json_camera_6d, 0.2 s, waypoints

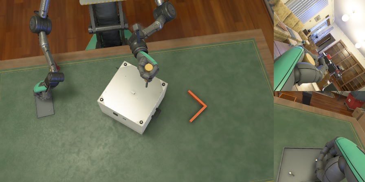R -516 44 1341, -6 62 78, -98 -19 8, 0, tips 18 41 106, 19 53 107, 6 44 66, -10 42 59, -22 41 53. L 19 -35 900, -37 82 -43, -93 -31 21, 0, tips 36 -63 103, 20 -36 70, 5 -34 69, -9 -33 63, -22 -32 59. Base. Camera 1296, 0 -36 -93
{"right": {"position": [-0.516, 0.044, 1.341], "rotation": [-0.201, 0.756, -0.623, -0.978, -0.194, 0.080], "gripper": 0.000, "thumb": [0.018, 0.041, 0.106], "index": [0.019, 0.053, 0.107], "middle": [0.006, 0.044, 0.066], "ring": [-0.010, 0.042, 0.059], "little": [-0.022, 0.041, 0.053]}, "left": {"position": [0.019, -0.035, 0.900], "rotation": [-0.036, -0.477, -0.878, -0.926, -0.314, 0.208], "gripper": 0.000, "thumb": [0.036, -0.063, 0.103], "index": [0.020, -0.036, 0.070], "middle": [0.005, -0.034, 0.069], "ring": [-0.009, -0.033, 0.063], "little": [-0.022, -0.032, 0.059]}, "base": [0.000, 0.000, 0.000]}

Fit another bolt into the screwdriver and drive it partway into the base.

{"right": {"position": [-0.516, 0.042, 1.334], "rotation": [-0.201, 0.757, -0.622, -0.978, -0.194, 0.080], "gripper": 0.000, "thumb": [0.018, 0.042, 0.105], "index": [0.020, 0.051, 0.106], "middle": [0.006, 0.044, 0.066], "ring": [-0.010, 0.042, 0.059], "little": [-0.021, 0.041, 0.053]}, "left": {"position": [0.011, -0.081, 0.918], "rotation": [-0.037, -0.476, -0.878, -0.925, -0.316, 0.210], "gripper": 0.000, "thumb": [0.035, -0.065, 0.102], "index": [0.021, -0.044, 0.056], "middle": [0.006, -0.045, 0.060], "ring": [-0.009, -0.042, 0.055], "little": [-0.021, -0.040, 0.050]}, "base": [0.000, 0.000, 0.000]}
